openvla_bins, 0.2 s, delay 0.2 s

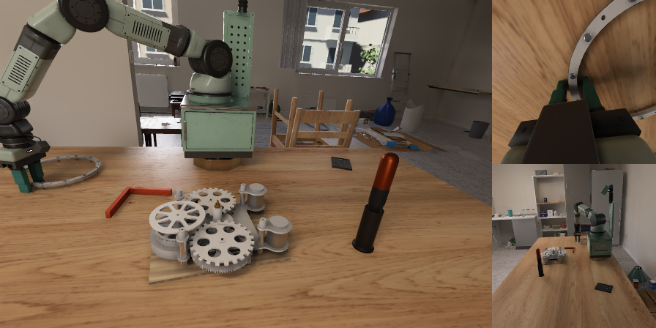R -626 61 730, -5 91 40, 10 -39 91, 34. Camera 1158, 6 -92 -40

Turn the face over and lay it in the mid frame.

128 128 128 128 128 128 63
